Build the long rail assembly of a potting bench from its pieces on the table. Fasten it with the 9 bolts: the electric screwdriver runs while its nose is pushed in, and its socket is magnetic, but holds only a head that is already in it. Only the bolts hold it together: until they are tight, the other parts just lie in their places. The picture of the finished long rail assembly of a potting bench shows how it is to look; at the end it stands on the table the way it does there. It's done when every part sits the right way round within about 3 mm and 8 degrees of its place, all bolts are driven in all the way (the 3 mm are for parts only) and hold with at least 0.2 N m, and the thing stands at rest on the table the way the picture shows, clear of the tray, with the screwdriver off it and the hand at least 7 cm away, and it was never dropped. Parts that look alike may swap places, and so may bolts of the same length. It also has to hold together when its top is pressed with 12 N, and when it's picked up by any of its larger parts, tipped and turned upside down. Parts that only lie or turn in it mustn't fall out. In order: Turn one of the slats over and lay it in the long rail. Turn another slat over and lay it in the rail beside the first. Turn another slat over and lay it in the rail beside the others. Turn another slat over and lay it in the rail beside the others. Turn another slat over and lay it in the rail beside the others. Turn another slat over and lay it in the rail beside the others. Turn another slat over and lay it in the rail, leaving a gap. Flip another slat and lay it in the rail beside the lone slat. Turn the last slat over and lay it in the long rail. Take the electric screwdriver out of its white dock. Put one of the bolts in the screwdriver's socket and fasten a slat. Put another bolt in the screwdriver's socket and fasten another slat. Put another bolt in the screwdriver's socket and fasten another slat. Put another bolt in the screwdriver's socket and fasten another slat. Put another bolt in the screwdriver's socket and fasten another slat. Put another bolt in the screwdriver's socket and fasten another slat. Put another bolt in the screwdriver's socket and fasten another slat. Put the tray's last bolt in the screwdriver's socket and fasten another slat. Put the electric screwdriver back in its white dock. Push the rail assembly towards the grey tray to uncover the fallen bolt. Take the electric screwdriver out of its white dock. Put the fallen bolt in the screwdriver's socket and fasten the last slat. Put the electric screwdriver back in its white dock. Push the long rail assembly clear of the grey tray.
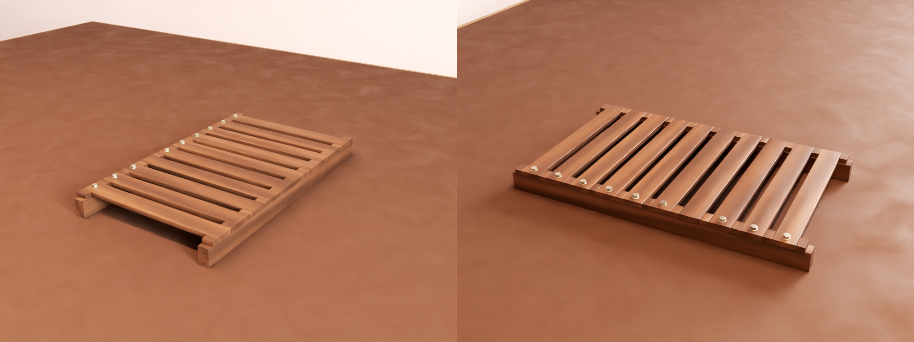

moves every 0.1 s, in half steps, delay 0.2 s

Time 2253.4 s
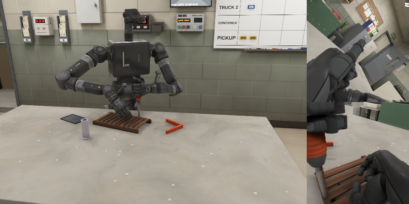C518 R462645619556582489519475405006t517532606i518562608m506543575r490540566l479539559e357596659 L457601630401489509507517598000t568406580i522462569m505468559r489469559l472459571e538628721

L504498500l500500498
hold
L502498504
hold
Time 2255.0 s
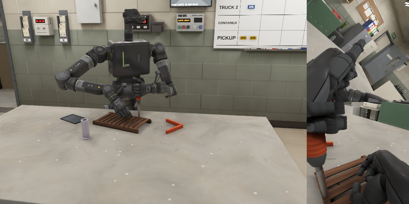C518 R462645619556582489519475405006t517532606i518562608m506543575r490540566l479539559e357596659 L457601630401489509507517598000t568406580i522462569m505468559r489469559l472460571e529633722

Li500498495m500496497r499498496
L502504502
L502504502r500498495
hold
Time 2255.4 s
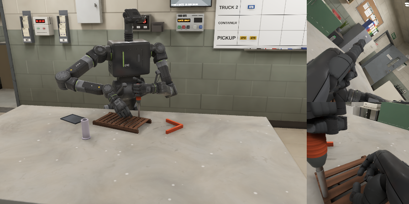C518 R462645619556582489519474405006t517532606i518562608m506543575r490540566l479539559e357596659 L457602630401489509507517598000t568406580i522462570m505468560r489469560l472459571e529633722

L502504502
hold
L502506502
hold
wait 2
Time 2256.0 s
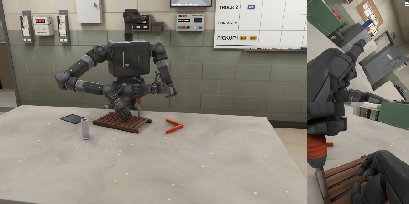C518 R462645619556582489519475405006t517532606i518562608m506543575r490540566l479539559e357596659 L457602630401490509507518598000t568406580i522462569m505468559r489470559l472460571e529633722

hold
hold
hold
hold
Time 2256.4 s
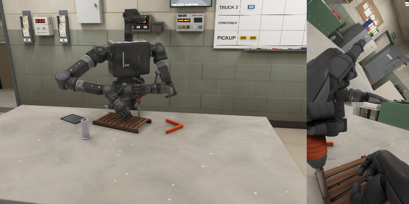C518 R462645619556582489519474405006t517532606i518562608m506543575r490540566l479539559e357596659 L457602630401490509507518598000t568406580i522462569m505468559r489470559l472460571e529633722

L502506500
hold
hold
hold
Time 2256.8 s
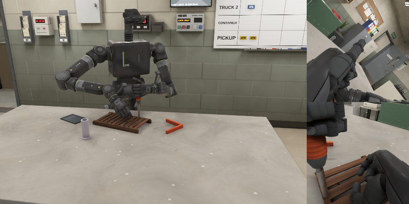C518 R462645619556582489519474405006t517532606i518562608m506543575r490540566l479539559e357596659 L457602630401490509507518598000t568406580i522462569m505468559r489470559l472460571e529633722

hold
hold
hold
L504506502
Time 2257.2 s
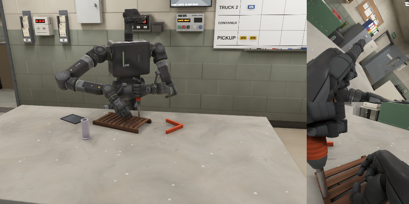C518 R462645619556582489519474405006t517532606i518562608m506543575r490540566l479539559e357596659 L457602630401490509507518598000t568406580i522462569m505468559r489470559l472460571e529633722

hold
hold
hold
hold
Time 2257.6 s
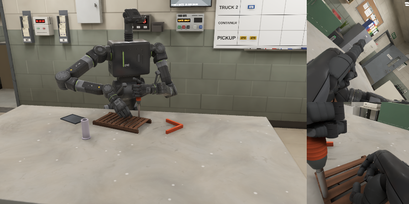C518 R462645619556582489519474405006t517532606i518562608m506543575r490540566l479539559e357596659 L457603630401490509507518598000t568406580i522462569m505468559r489470559l472460571e529633723

hold
hold
L502506500
hold
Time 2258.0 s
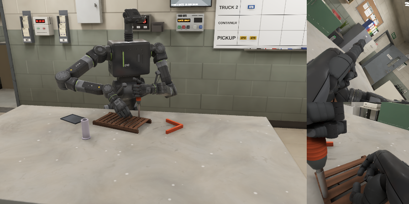C518 R462645619556582489519474405006t517532606i518562608m506543575r490540566l479539559e357596659 L457603630401490509507518598000t568406580i522462569m505468559r489470559l472460571e529633723

hold
L502504502
hold
hold
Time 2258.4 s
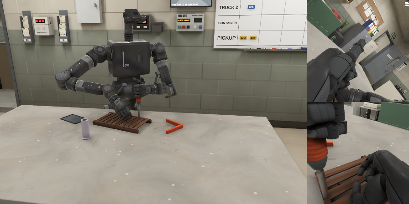C518 R462645619556582489519474405006t517532606i518562608m506543575r490540566l479539559e357596659 L457603630401490509507518598000t568406580i522462569m505468559r489470559l472460571e529633723

L502506502
hold
hold
hold
